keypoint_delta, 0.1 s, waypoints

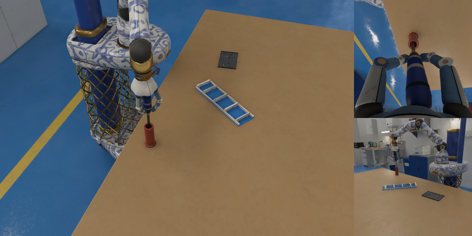R -124 852 906, -1 100 -1, 54 0 -84, 19, tips 0 -18 145, 20 13 146, -10 6 146. Base. Camera 1056, -1 71 71, 100 1 0

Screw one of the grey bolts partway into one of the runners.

R500459500506500498501501506t500527483i467479475m532481469 B500500500
